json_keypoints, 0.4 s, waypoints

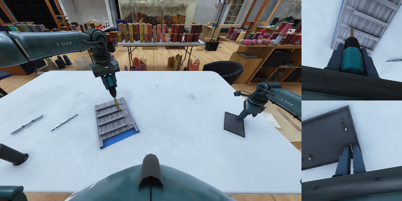R 491 -535 15, -1 0 -100, 82 -57 -1, 7. L 545 203 202, -1 0 -100, -57 82 0, 33. Base. Head 0 42. Camera 113 0 490, 74 0 -67, 0 -100 0
{"right": {"points": [491.6, -535.0, 135.1, 479.6, -527.2, 15.2, 501.9, -542.6, 15.0]}, "left": {"points": [546.0, 203.4, 322.5, 530.2, 225.3, 202.5, 560.5, 181.2, 202.4]}, "base": [0.0, 0.0, 0.000], "head": [0.001, 0.732]}

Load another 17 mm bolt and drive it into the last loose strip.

{"right": {"points": [491.7, -535.0, 133.1, 482.5, -529.2, 13.2, 499.0, -540.6, 13.0]}, "left": {"points": [545.8, 203.4, 316.2, 539.5, 211.6, 196.2, 550.9, 195.0, 196.2]}}
